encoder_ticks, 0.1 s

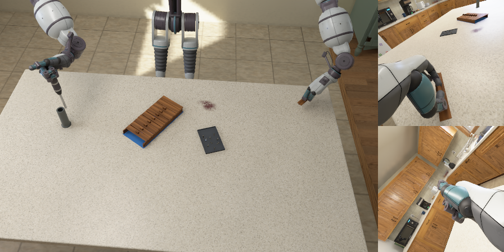R joints 88 74 -115 115 -36 -65 -146, 698 -428 354, 92 40 0, 40 -92 0, 0, tips 71 123 96, 33 57 70, 7 45 70. L joints 14 82 -42 66 147 -56 -87, 407 731 58, -14 -18 -97, -78 63 0, 5, tips 24 -40 133, 27 -73 135, 9 -56 79. Torso joints 559. Base. Camera 1721 210 1376, -63 -4 -77, -8 100 1
3051,2890,736,3358,1639,1309,384,0,71,123,96,33,57,70,7,45,70,2207,2986,1572,2800,3717,1410,1057,5,24,-40,133,27,-73,135,9,-56,79,559,0,0,2048

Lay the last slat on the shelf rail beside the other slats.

3053,2892,736,3360,1644,1311,378,0,71,123,96,33,59,69,8,48,68,2204,2988,1572,2805,3719,1414,1058,0,25,-44,131,28,-67,133,9,-56,79,560,0,0,2048
